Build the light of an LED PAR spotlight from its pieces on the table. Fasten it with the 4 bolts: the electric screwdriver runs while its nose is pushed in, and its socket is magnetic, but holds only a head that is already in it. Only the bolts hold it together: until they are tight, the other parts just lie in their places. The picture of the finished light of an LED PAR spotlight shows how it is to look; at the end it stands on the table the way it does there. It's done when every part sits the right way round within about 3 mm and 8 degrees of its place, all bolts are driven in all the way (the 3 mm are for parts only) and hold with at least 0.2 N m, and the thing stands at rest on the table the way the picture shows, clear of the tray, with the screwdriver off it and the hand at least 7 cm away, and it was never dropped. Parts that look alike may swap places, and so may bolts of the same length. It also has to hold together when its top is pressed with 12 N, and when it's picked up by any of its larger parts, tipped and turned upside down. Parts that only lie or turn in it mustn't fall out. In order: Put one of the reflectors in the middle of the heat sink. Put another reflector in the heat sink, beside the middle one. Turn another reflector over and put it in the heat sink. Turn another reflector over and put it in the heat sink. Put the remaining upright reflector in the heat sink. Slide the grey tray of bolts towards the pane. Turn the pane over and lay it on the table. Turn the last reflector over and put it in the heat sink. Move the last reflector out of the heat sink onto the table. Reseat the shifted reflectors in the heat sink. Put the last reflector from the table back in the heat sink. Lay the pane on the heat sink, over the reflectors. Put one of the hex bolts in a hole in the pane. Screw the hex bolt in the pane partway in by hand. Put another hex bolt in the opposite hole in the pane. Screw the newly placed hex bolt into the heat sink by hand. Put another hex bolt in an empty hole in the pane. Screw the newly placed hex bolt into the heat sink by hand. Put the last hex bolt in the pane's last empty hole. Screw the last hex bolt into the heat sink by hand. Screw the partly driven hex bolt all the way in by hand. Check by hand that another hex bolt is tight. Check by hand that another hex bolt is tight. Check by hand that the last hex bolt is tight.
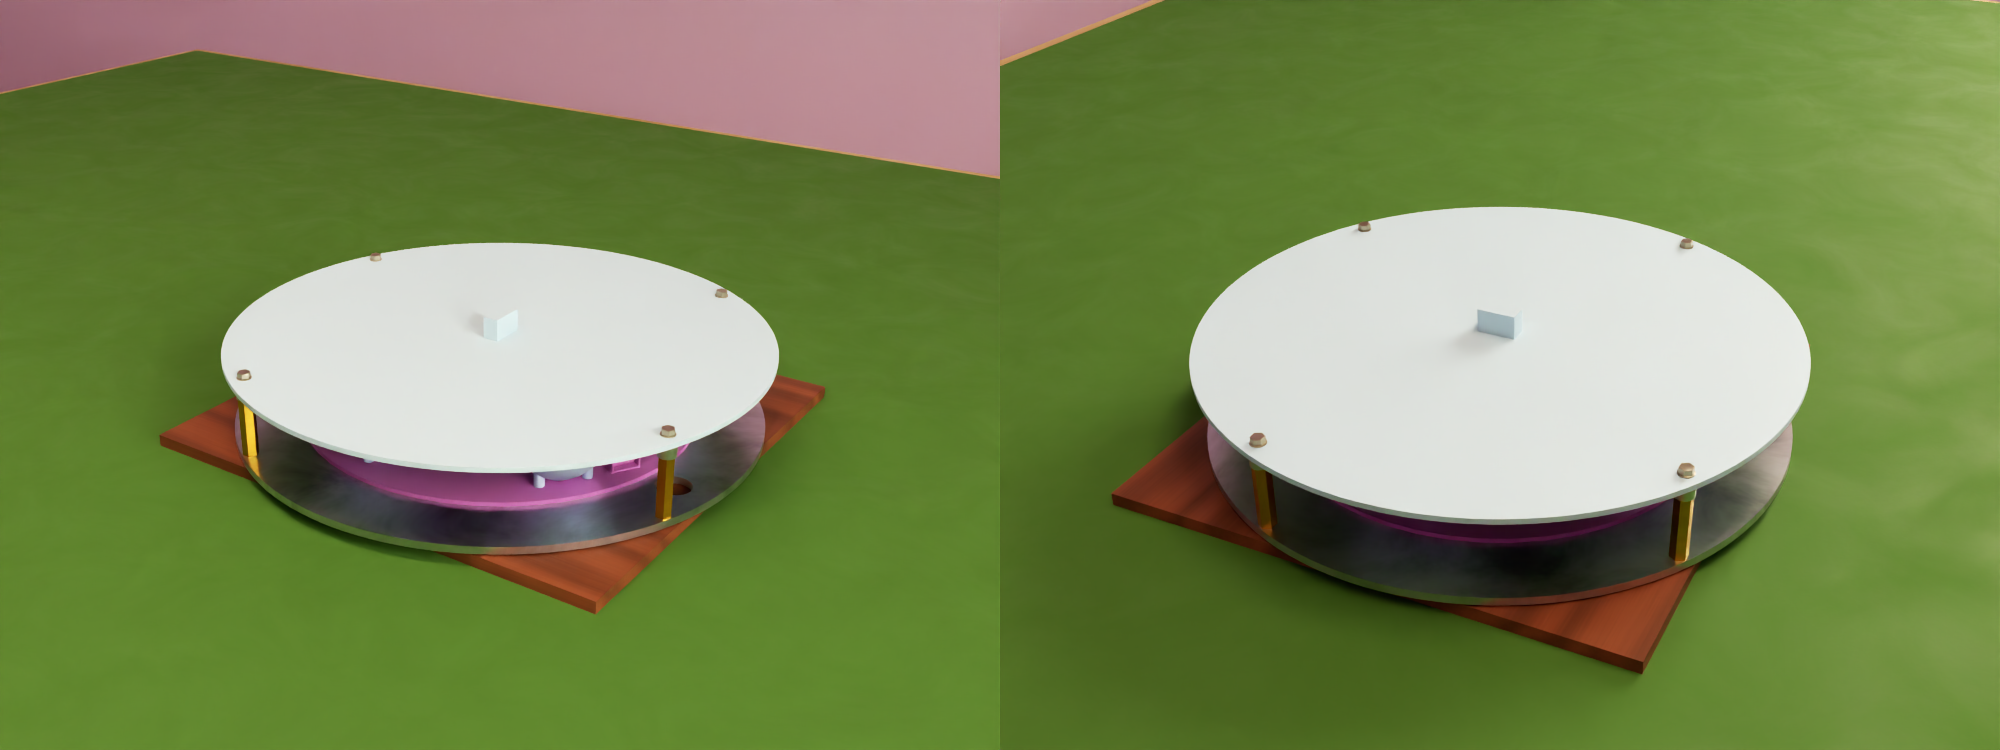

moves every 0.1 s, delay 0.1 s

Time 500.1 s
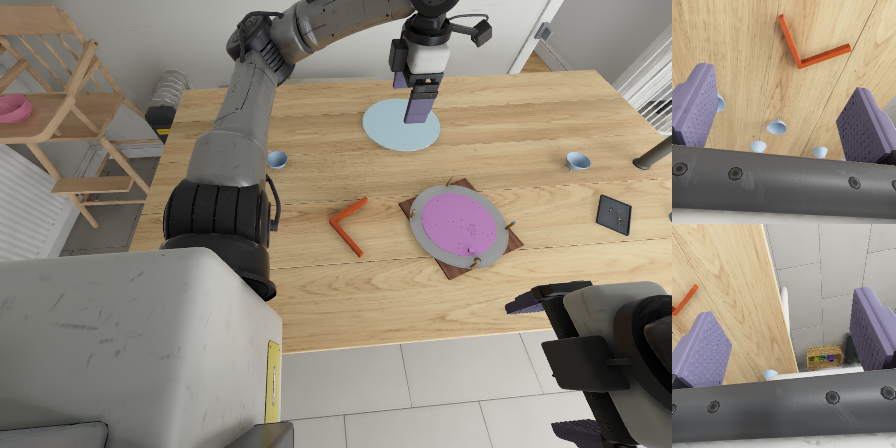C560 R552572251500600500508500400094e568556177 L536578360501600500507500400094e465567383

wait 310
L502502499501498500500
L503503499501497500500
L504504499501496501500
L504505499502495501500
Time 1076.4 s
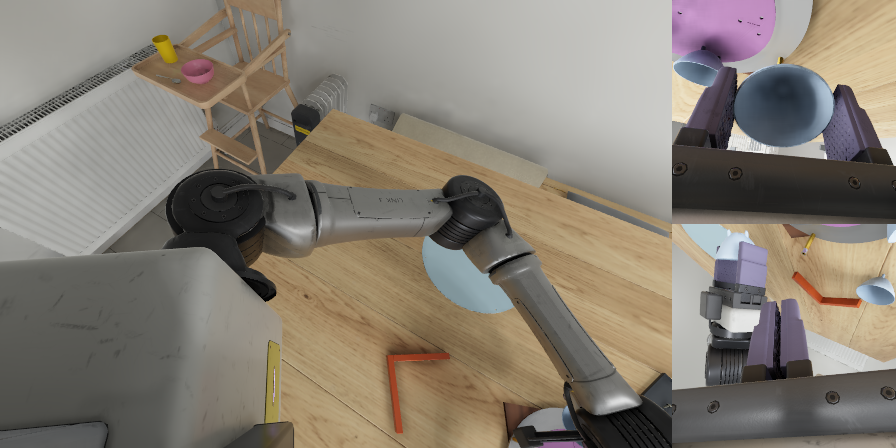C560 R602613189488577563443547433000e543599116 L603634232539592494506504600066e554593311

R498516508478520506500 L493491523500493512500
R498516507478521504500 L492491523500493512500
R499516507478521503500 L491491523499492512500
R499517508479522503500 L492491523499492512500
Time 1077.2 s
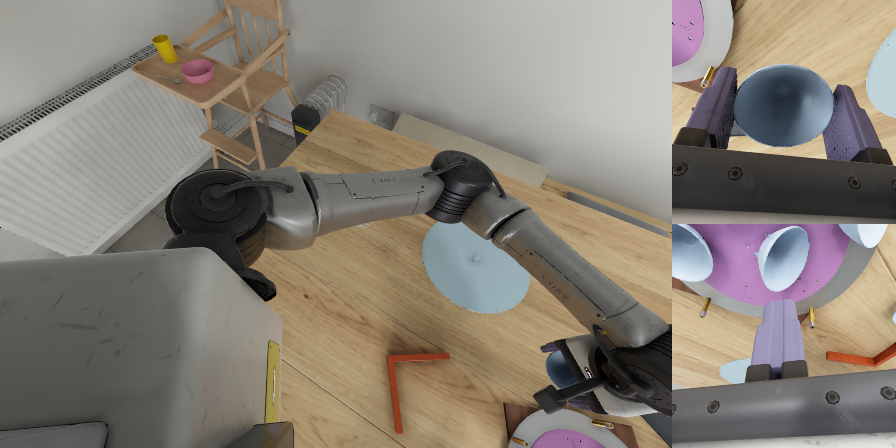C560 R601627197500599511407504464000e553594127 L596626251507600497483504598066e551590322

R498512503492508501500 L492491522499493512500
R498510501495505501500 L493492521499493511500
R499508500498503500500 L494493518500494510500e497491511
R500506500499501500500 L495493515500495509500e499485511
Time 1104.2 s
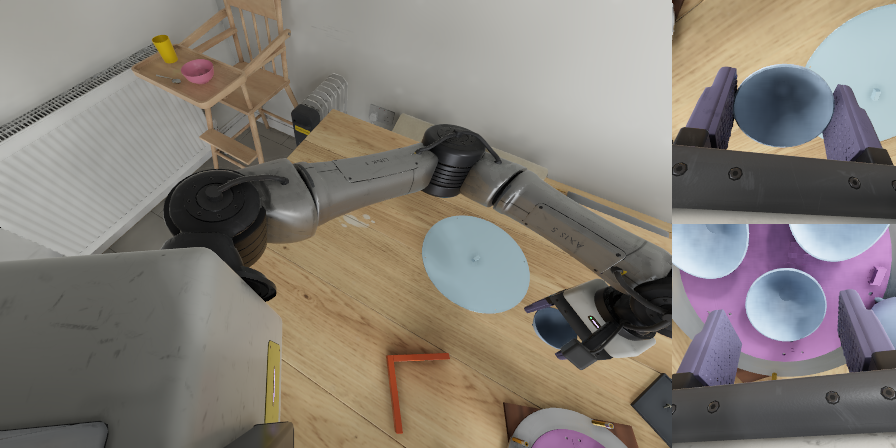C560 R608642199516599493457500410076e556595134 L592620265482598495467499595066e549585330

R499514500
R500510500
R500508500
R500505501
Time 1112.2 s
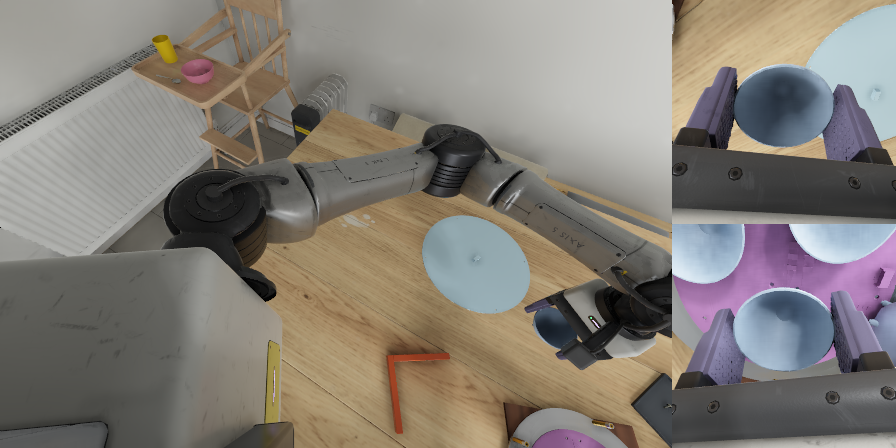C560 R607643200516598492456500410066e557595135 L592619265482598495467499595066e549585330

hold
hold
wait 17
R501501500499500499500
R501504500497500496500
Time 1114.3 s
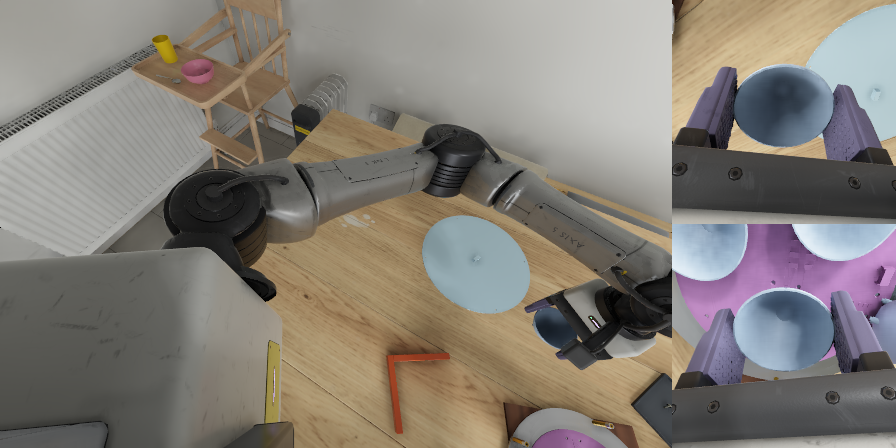C560 R607643200516598492457500410066e557595135 L592619265482598495467499595066e549585330

R501507500495500494500
R501508499494500494500
R501508499494500494500
R501509499495500495500
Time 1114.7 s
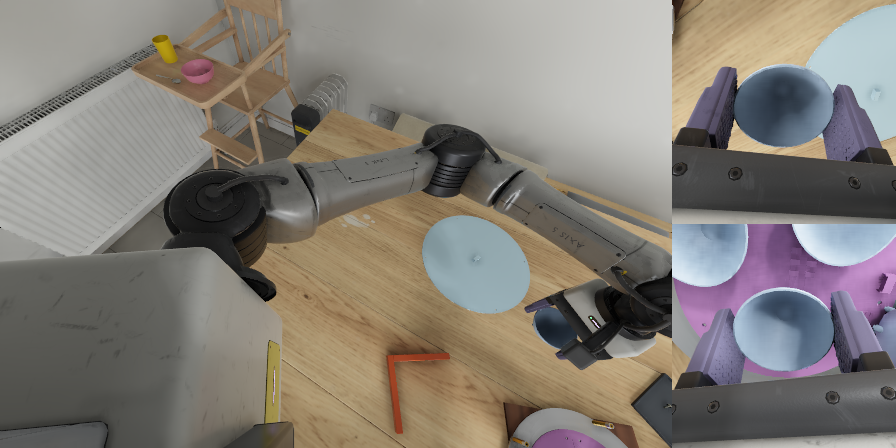C560 R608645200523596485456497410066e557596136 L592619265482598495467499595066e549585330

R500509499497500497500
R500506499
R500503500
R500503500
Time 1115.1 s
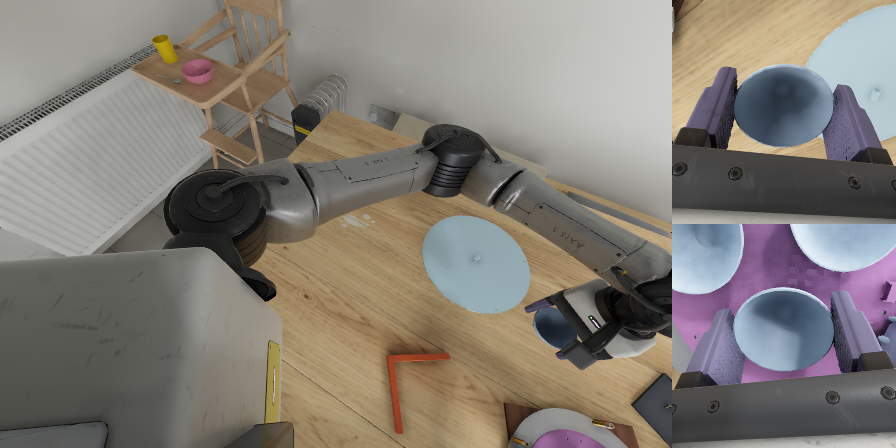C560 R608649200527595482456495410066e557597137 L592619265482598495467499595066e549585330

hold
R499501500
hold
R500501501
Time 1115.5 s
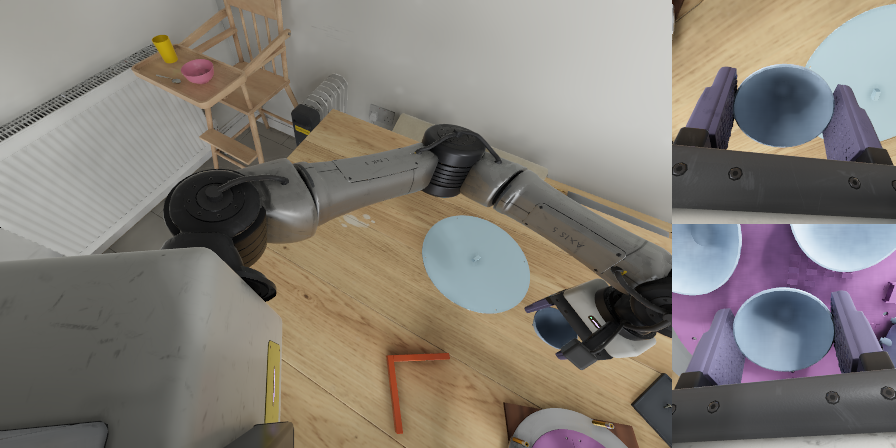C560 R608649200527595482456495410066e557597137 L592619265482598495467499595066e549585330

hold
R499501500
R498501500
R499501502
hold
R498501501
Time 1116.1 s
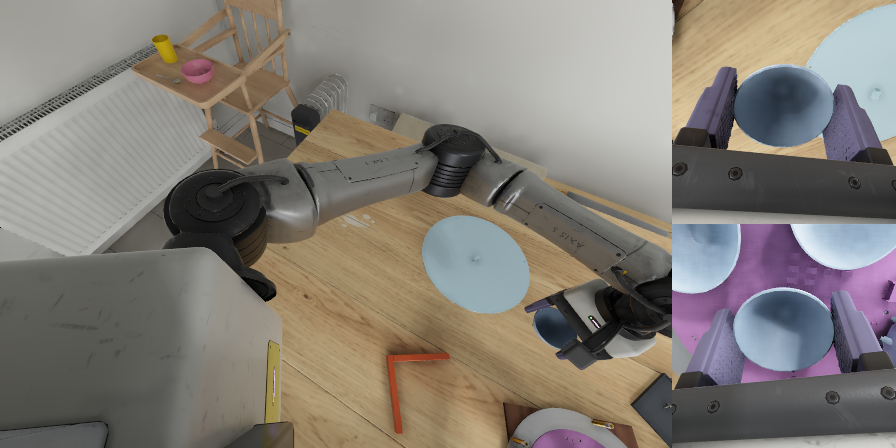C560 R607649200527595482456495410066e557597137 L592619265482598495467499595066e549585330

hold
R500502501
hold
R501502501501500501500
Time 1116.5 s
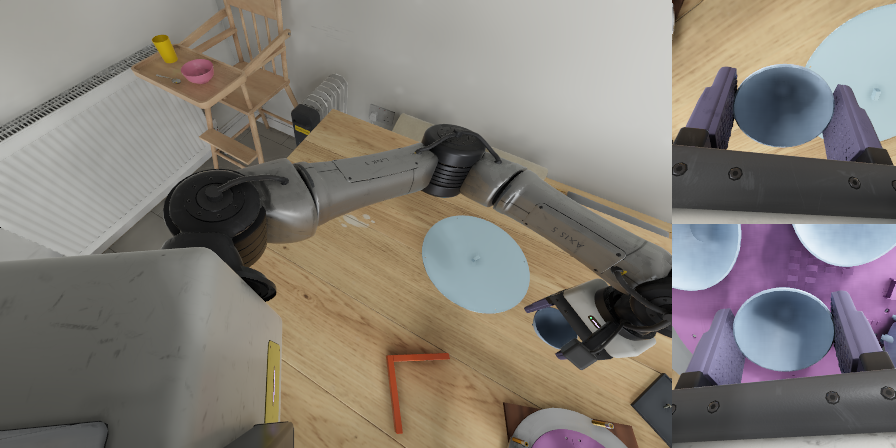C560 R607649200526595482456495410066e557597137 L592619265482598495467499595066e549585330

R502502500502500502500
R502502499504500504500
R503503499506500505500e499498496
R502503499506499505500
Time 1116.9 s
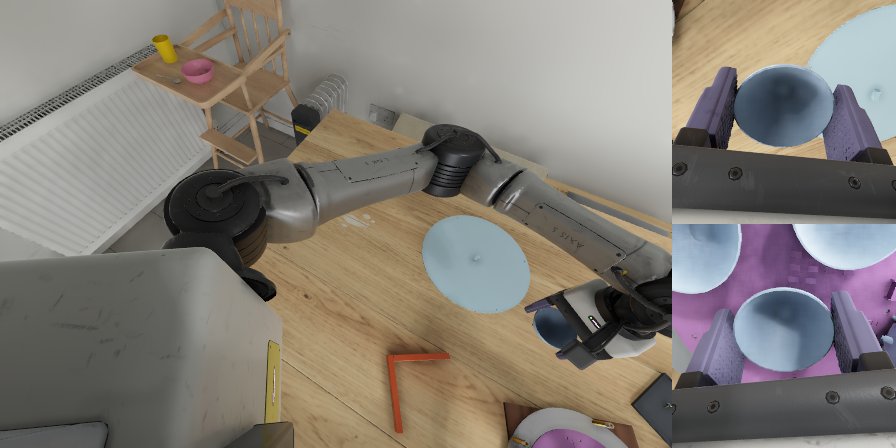C560 R608649200522596486457497410066e556597136 L592619265482598495467499595066e549585330

R502503499505498504500
R501503499504497504500
R501503499503499504500
R500503499502505503500
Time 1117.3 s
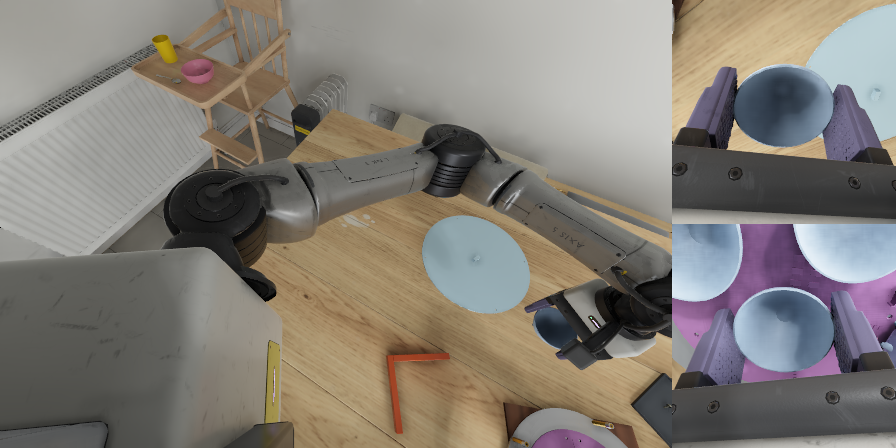C560 R608650200516598493459500409066e556597135 L592619265482598495467499595066e549585330

R499503499501506501500
R499502500500499500500
R499502500500496500500
R499502499500500500500
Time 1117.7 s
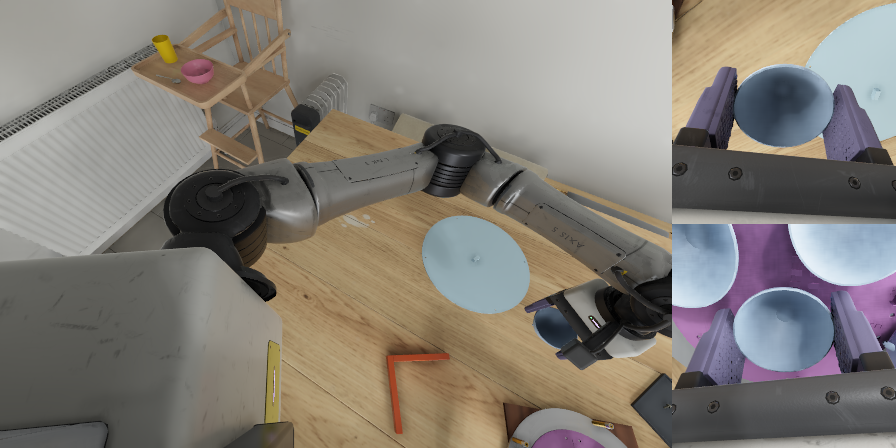C560 R608650200515599494457501410066e556598135 L592619265482598495467499595066e549585330

R499502499499502500500
hold
R499502499499500500500
hold
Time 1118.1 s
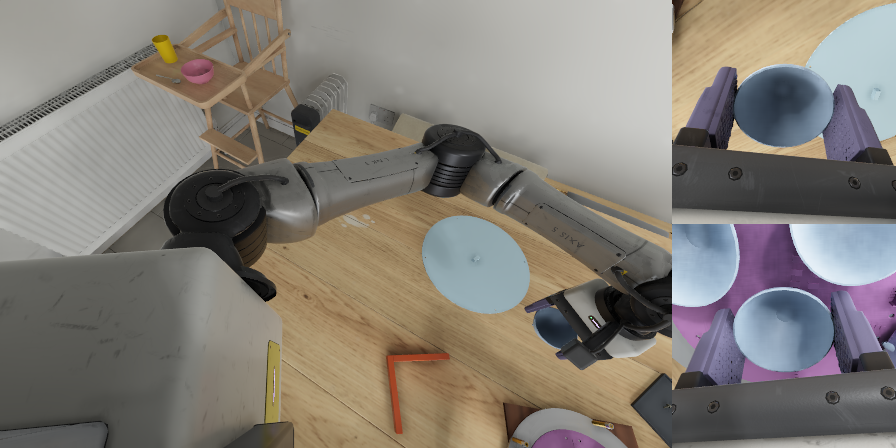C560 R608650200516599493456501410066e556598135 L592619265482598495467499595066e549585330

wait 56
R499502499500500500514
R499502499500500500510
hold
hold
R500502499
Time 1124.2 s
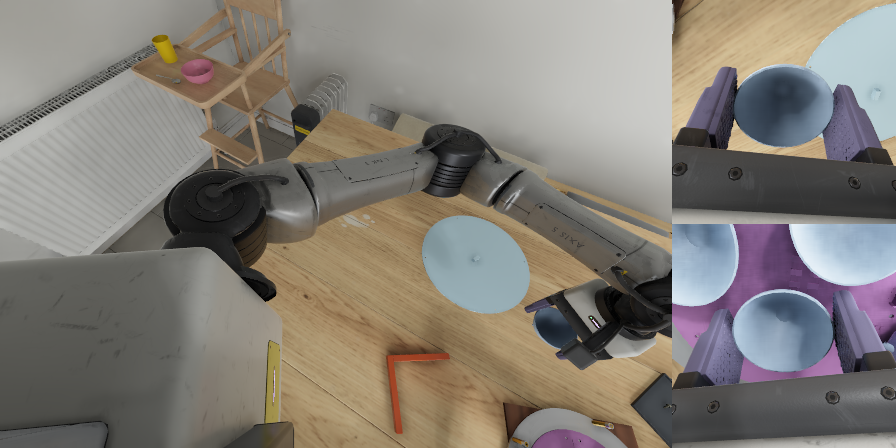C560 R608651200516598493457501410076e556598135 L592619265482598495467499595066e549585330

R501500500
R501499501
R500491501
R499482500
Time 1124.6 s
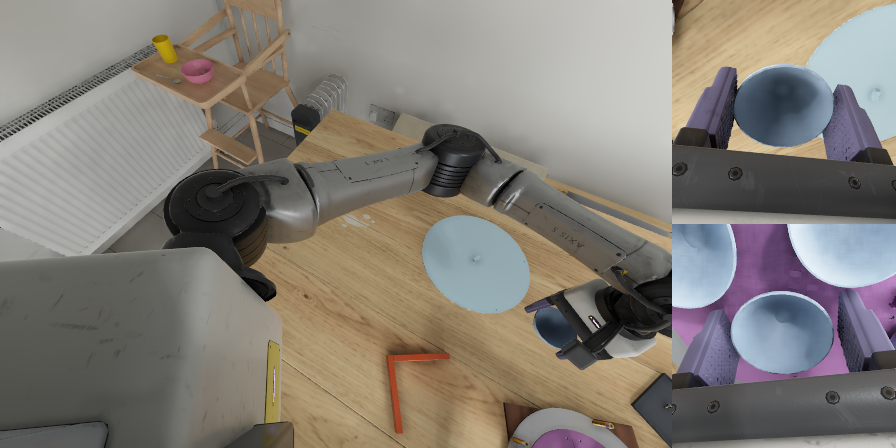C560 R608650200516599493457501410076e556597135 L592619265482598495467499595066e549584330

R500473499
R500470499500500501460
R495471495500503502460
R488477489501506502460
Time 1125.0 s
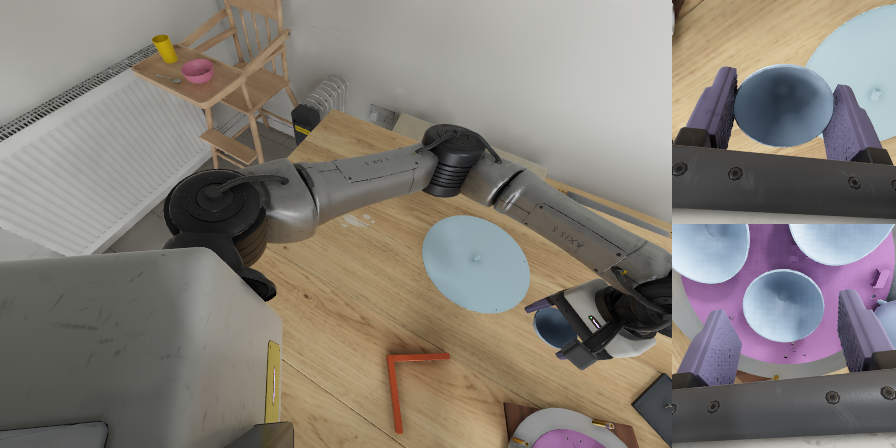C560 R608638199515599493455500411076e557593133 L592619265482598495467499595066e549585330

R481485482502509503500e491492478
R477492478503511504500
R476496477503512505460
R475498479503512505460
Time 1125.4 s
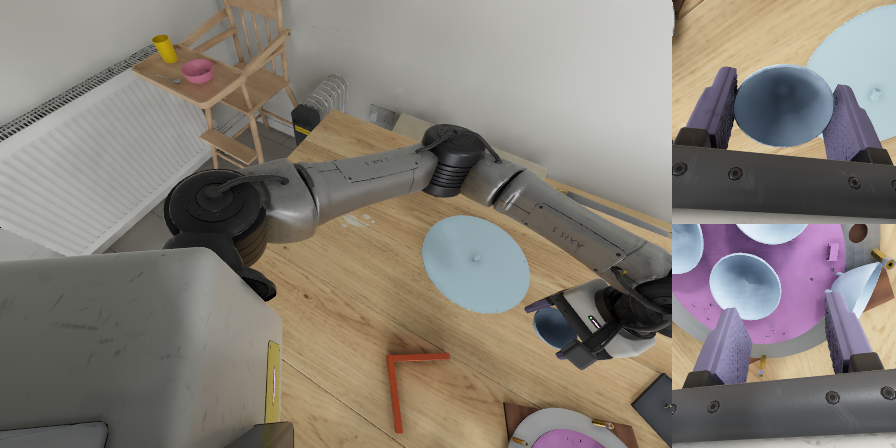C560 R599634191509599495443501418049e552591124 L592619265482598495467499595066e549585330

R475497480503512505460
R476496480503511505460
R480498482502509504500
R484499486502507503500
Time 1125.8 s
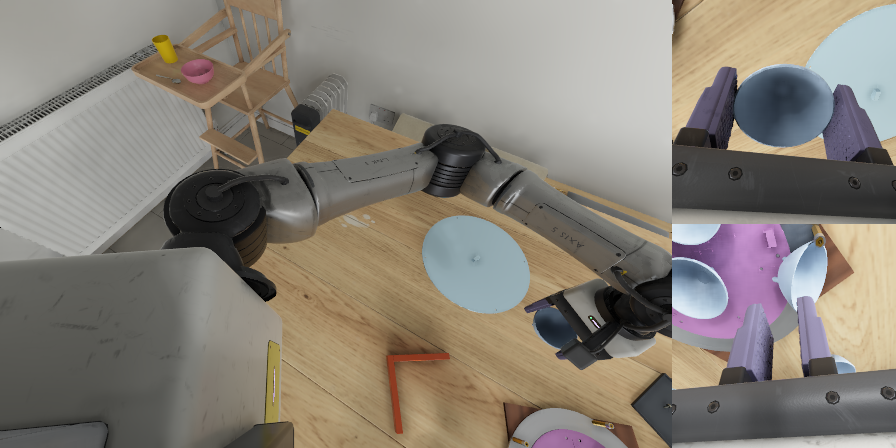C560 R589632183503600498430500428013e545591114 L592620265482598495467499595066e549585330

R489502491501505502500
R493504494501503502500
R497504498
R499504499500501500500
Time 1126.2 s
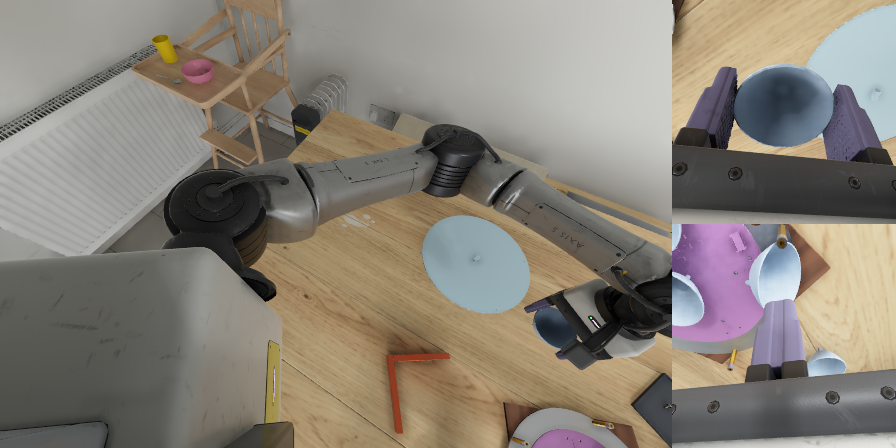C560 R586633180500600500427500432000e542592111 L592620265482598495467499595066e549585330

R500504499
R499504499
hold
hold
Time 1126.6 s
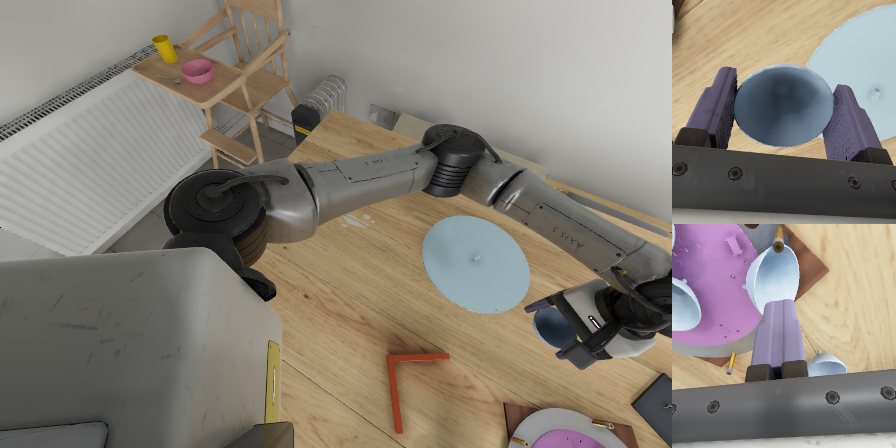C560 R586635180500600499427500432000e542592111 L592620265482598495467499595066e549585330

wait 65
R500501500
R500507500
R500514500500501501500
R500517500
R500515500500501500500
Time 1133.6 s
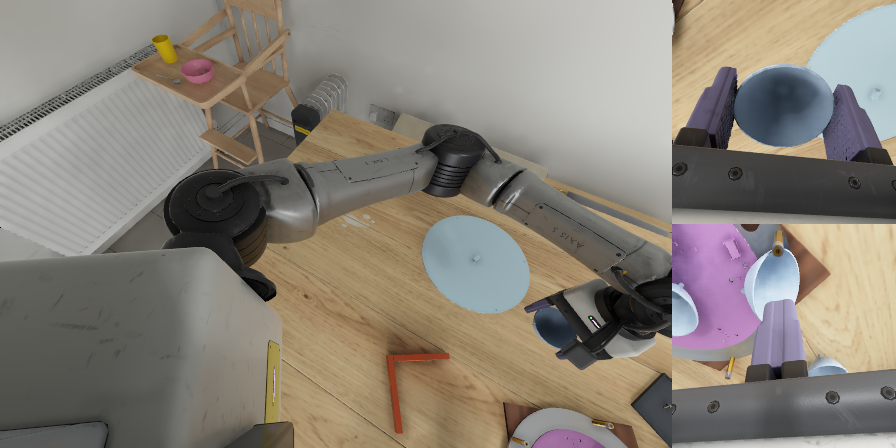C560 R586638180500600499426499433000e541594112 L592620265482598495467499595066e549585330

R500511500
R500508500
R500505500
R500504500
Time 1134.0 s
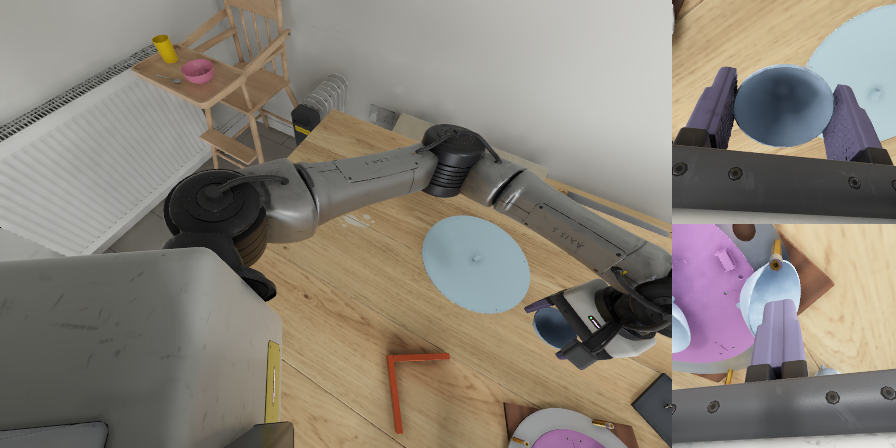C560 R586643180500600499426499433000e541596112 L592620265482598495467499595066e549585330

R500503500
R500503500500501500500
R501502502
R503501504
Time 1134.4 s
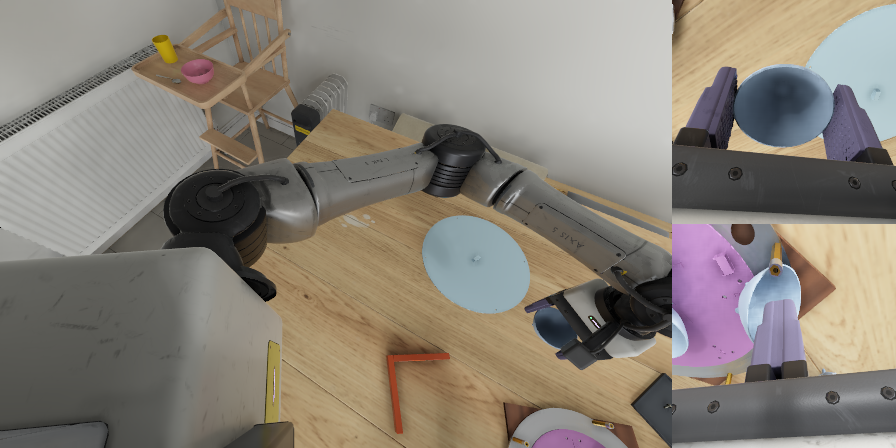C560 R586644180500600499425499434000e541597112 L592620265482598495467499595066e549585330

R505500505e505497504
R505499505
R505499504 L500500500
R505500504
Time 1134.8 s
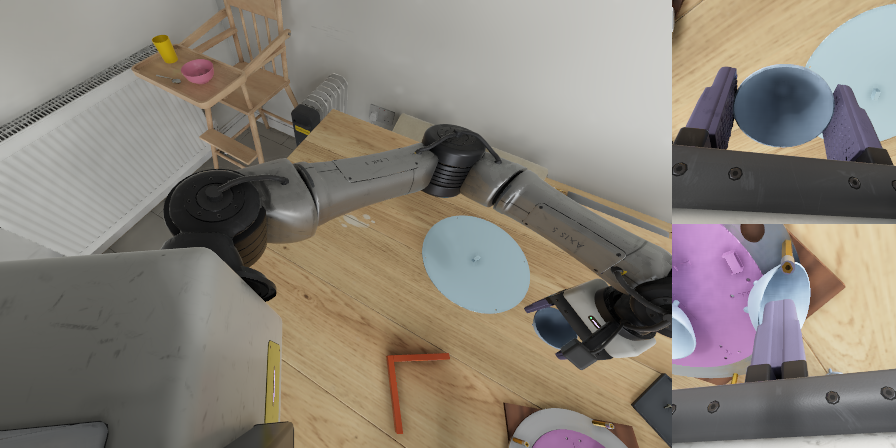C560 R588644182500600499425499434000e543596114 L592619265482598495467499595066e549585330

R505501504
R505501505
R505500505
R505499505
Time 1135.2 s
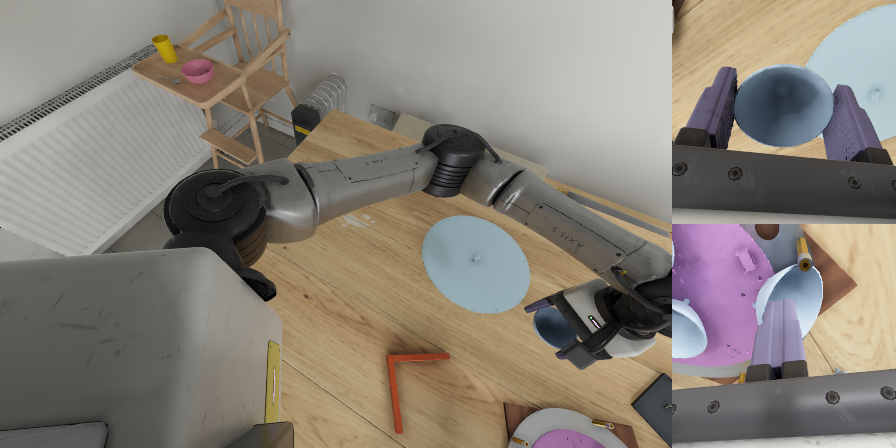C560 R590644184500600499425499434000e544596116 L592619265482598495467499595066e549585330

R505500505
R505500505
R505500505
R505500504
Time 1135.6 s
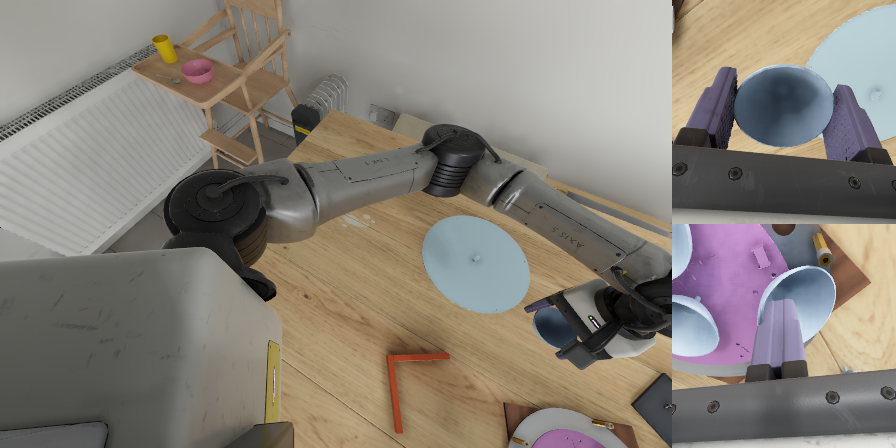C560 R592644186500600499425499434000e546597118 L592620265482598495467499595066e549585330

R505501504
R505500504
R503500503
hold
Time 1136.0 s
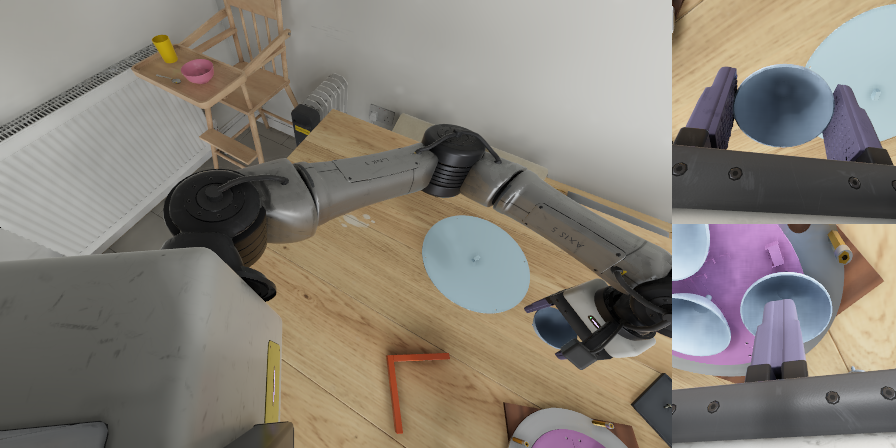C560 R594644187500600499425499434000e547597120 L592620265482598495467499595066e549585330

R500500500
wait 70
R500500500500499500500
R500495500501495500500
R500489500501490499540
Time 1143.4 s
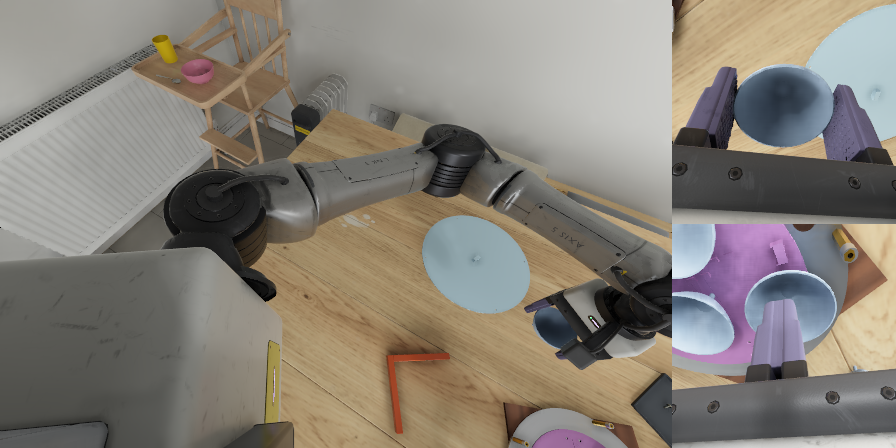C560 R594644187500600499426499433000e547597120 L592620265482598495467499595066e549585330

R500488499501482499540
R500493500501476499540
R499497500501474498540
R499499500502473498540
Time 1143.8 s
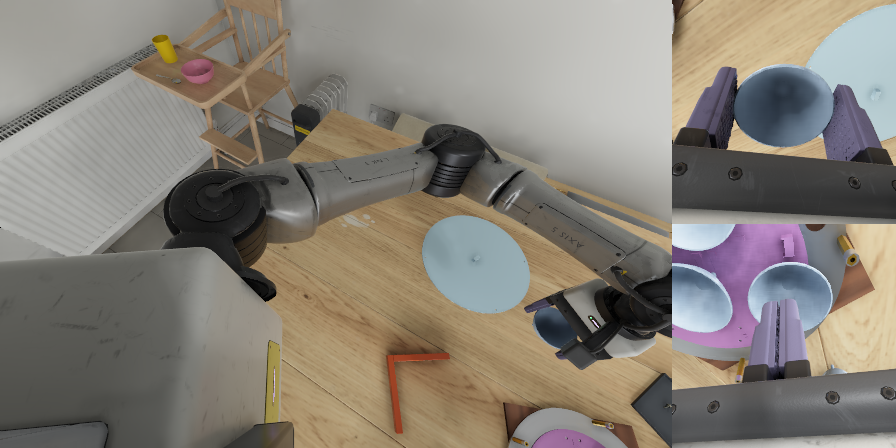C560 R594640187501600501447502415010e547594119 L592620265482598495467499595066e549585330

R500499500502473498540
R500499500501473498540
R500499500501473498540e500494496
R500499500501473498535
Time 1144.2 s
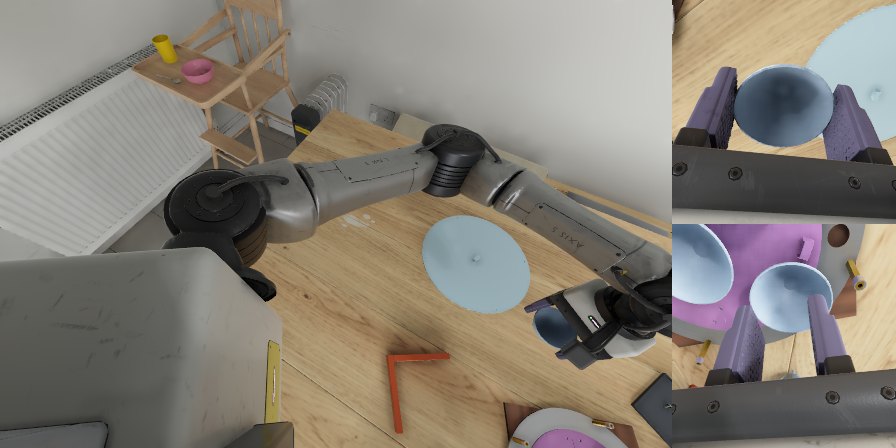C560 R593640187503600504483505402046e546593117 L592619265482598495467499595066e549585330

R500499499501473498500
R500499500501473497500
R500499500501473497500
R500499500501473497500
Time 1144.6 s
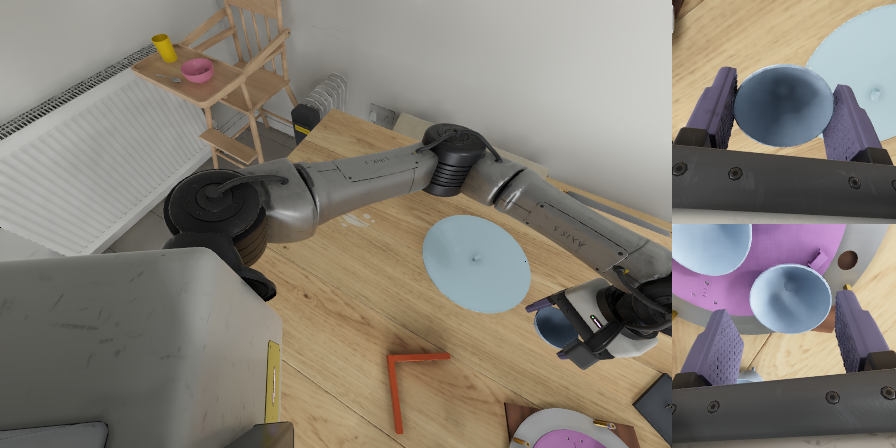C560 R593639187505600507522506403076e546591116 L592619265482598495467499595066e549584330

R500499499501473497500
R500500499501473497500
R500500500501474497500e498495496
R499500500501474496500
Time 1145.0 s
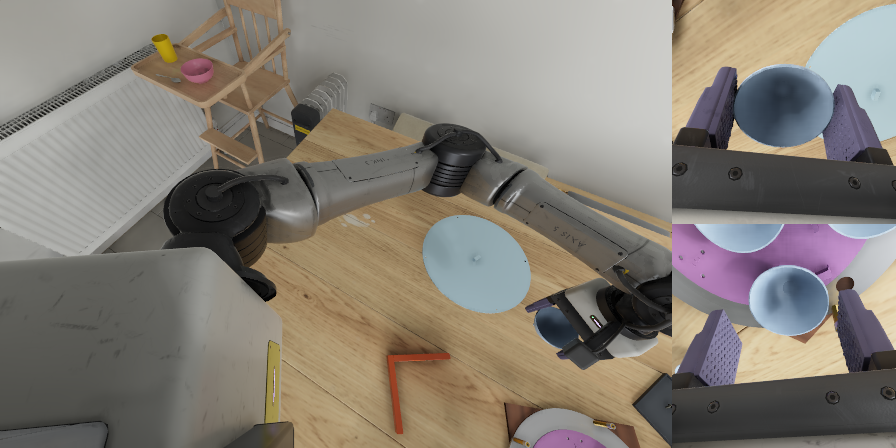C560 R594639186505599511558506419076e545590114 L592619265482598495467499595066e549584330

R500500500501473496500
R499500500501473496500
R500499500501477497500
R500499500501481497500
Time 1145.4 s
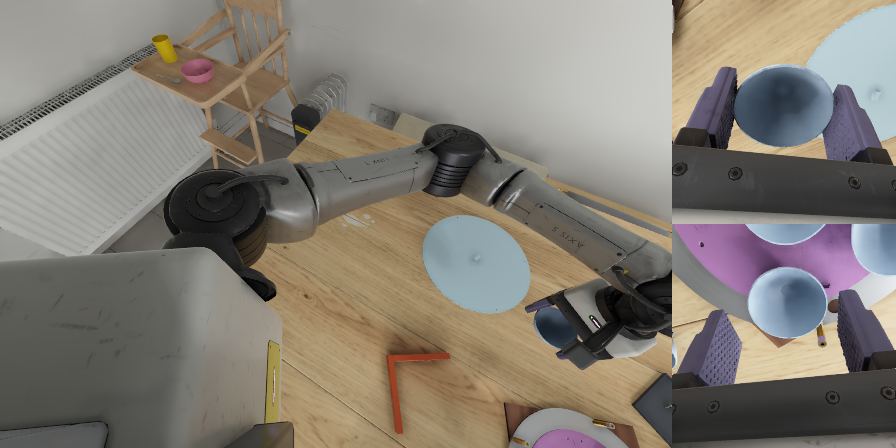C560 R594639186506599514584502446076e544590113 L592619265482598495467499595066e549584330

R500499500500486498500
R499500500500490499500
R500500500500493499500
R500500500500495499500
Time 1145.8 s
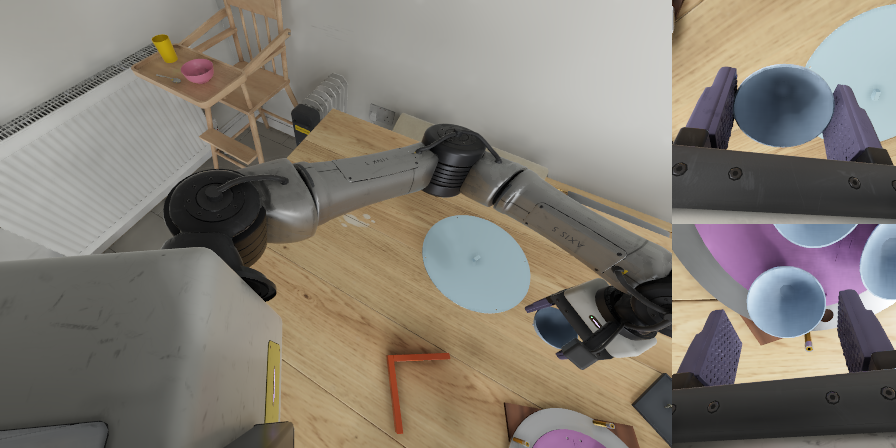C560 R594639186506599516593501463076e544590113 L592619265482598495467499595066e549584330

R500500500500496499500
R500500501500497500500
R500500500500498500500
hold
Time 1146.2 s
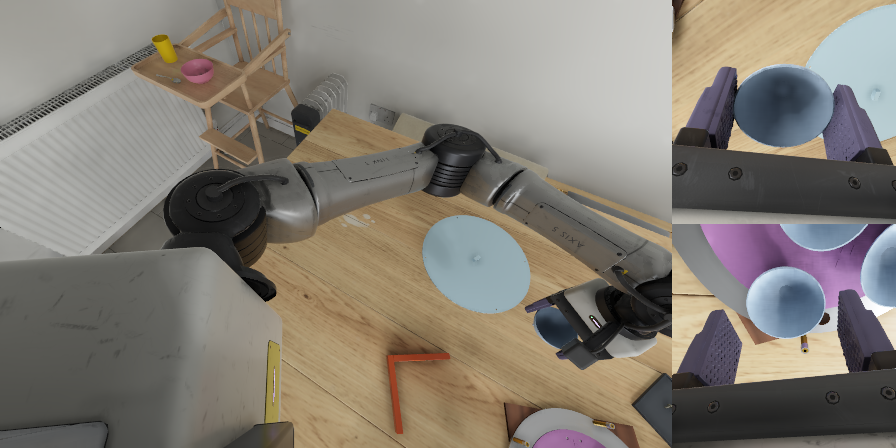C560 R594639186506598516595500468076e544590113 L592619265482598495467499595066e549584330

R500500500
hold
hold
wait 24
R500506500
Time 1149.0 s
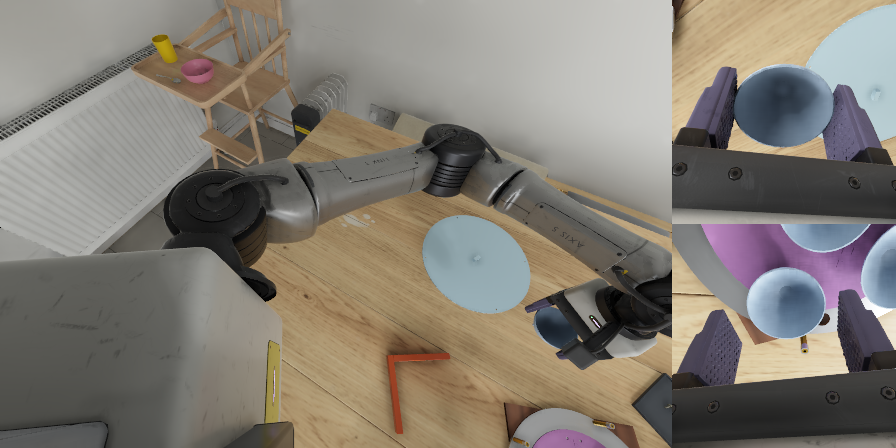C560 R594639186506598516595500468076e544590113 L592619265482598495467499595066e549584330

R500514500
R500518500
R501517499
R501514498
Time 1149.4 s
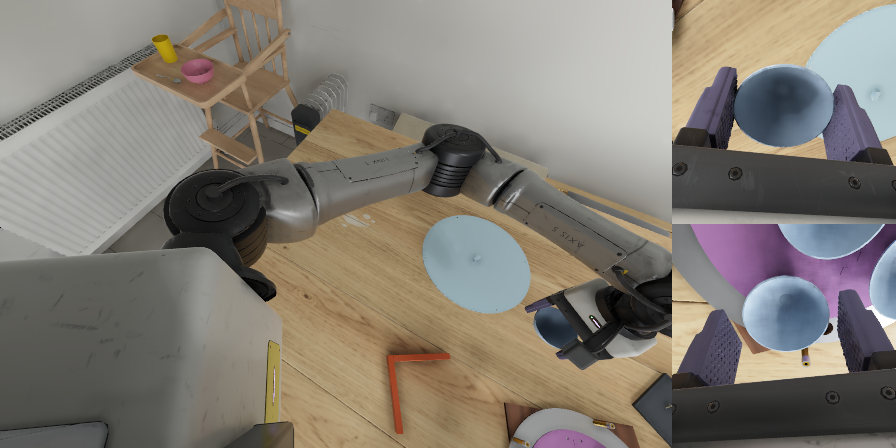C560 R594645186506598516595500469076e544592113 L592619265482598495467499595066e549584330

R500510499
R500506500
R500505500
R500504500
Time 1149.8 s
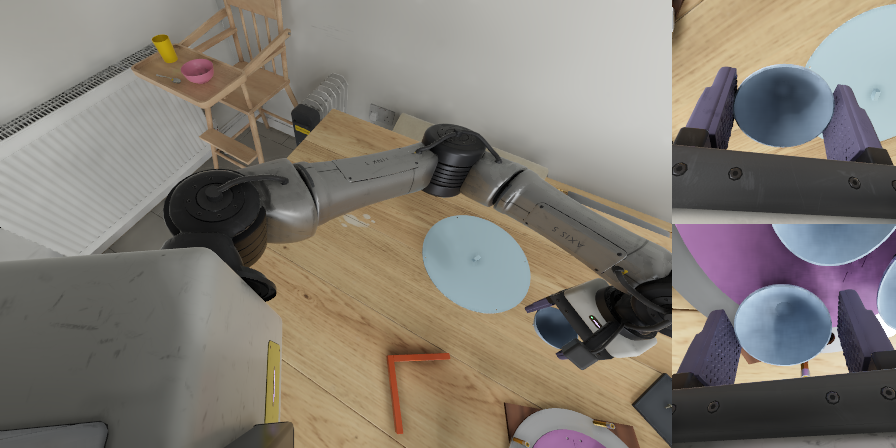C560 R594648186506598516595500469076e543594113 L592619265482598495467499595066e549584330

R499504500
hold
R500501500
R501500500500500500479
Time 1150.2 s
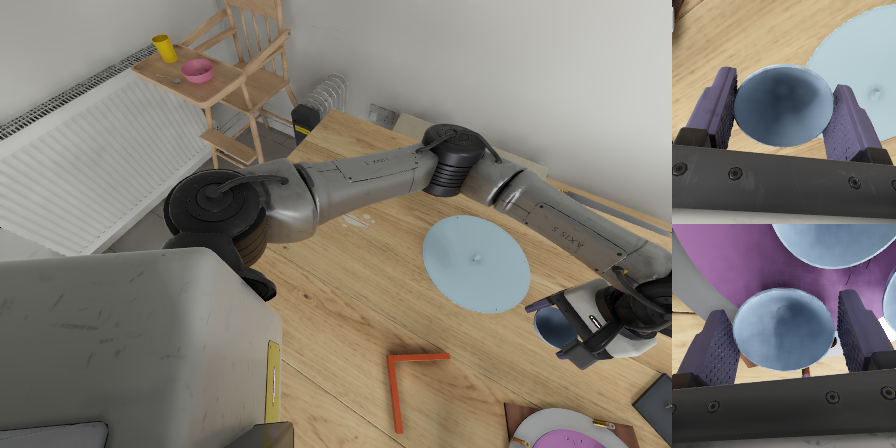C560 R594649186506598516595500469076e543594114 L592619265482598495467499595066e549584330

hold
R500500500
hold
hold
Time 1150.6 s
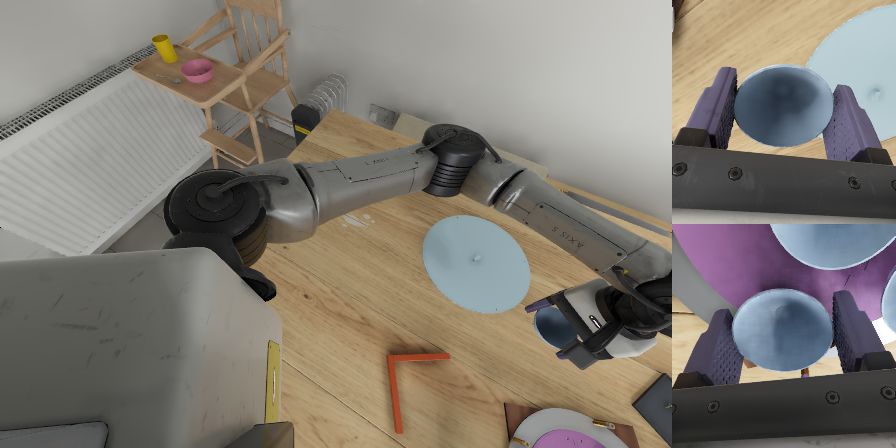C560 R594649186506598516595500469067e543594114 L592619265482598495467499595066e549584330

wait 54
R500499500
R500494500500499500500e501494499
R500487501500498500500
R501485502500497500500
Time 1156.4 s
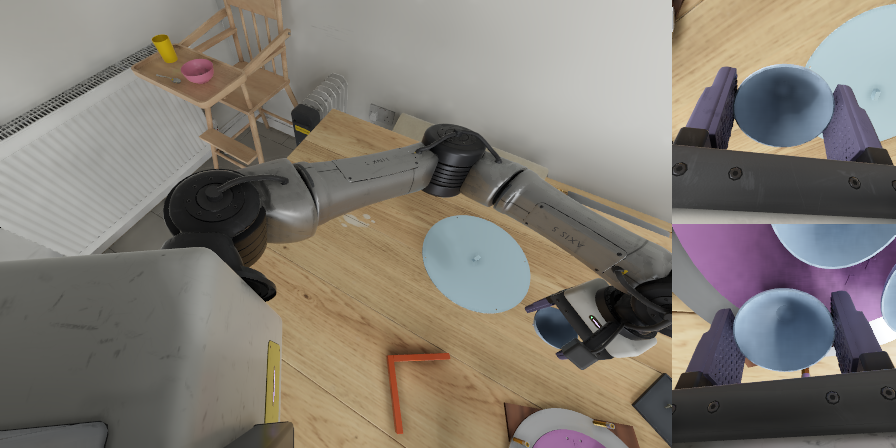C560 R594648186506598516595500469066e544593113 L592619265482598495467499595066e549584330

R501488503501496500500
R501492502501496500500
R501495501500497500500
R502496501500498499500
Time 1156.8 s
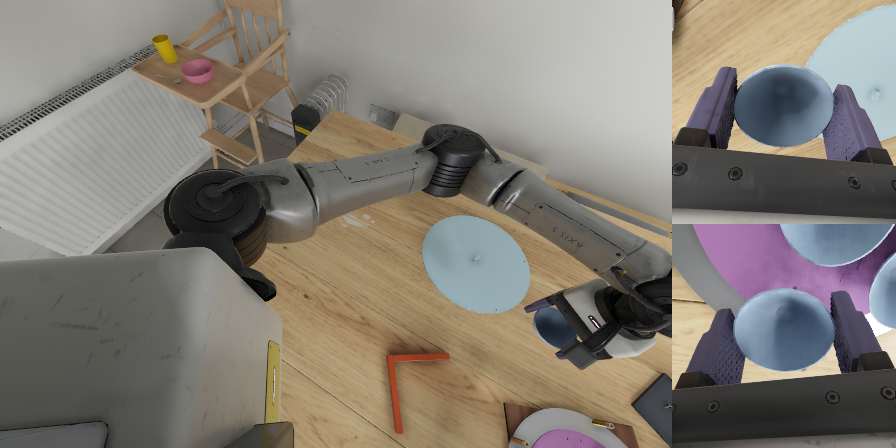C560 R594644187505598517597500474066e544591114 L592619265482598495467499595066e549585330

R502497501500498499500
R501498501500499500500
R500499500
hold
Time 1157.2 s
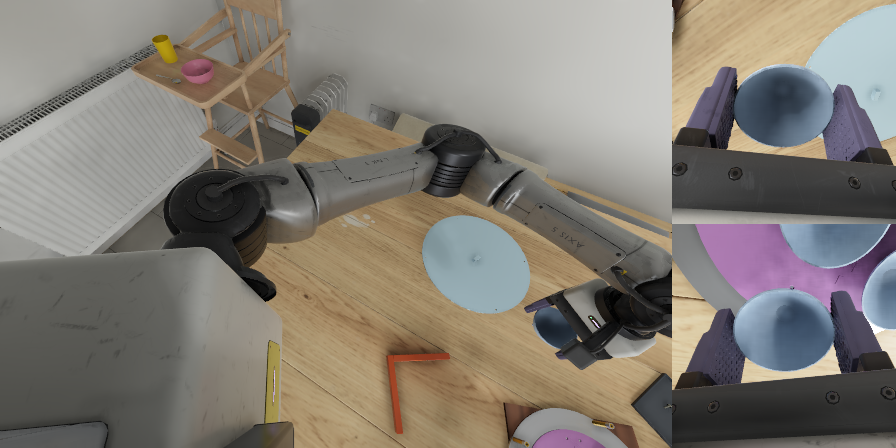C560 R595643187505598517597499476066e545591114 L592619265482598495467499595066e549585330

hold
hold
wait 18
R500503499503500501500
R500505498506500501500
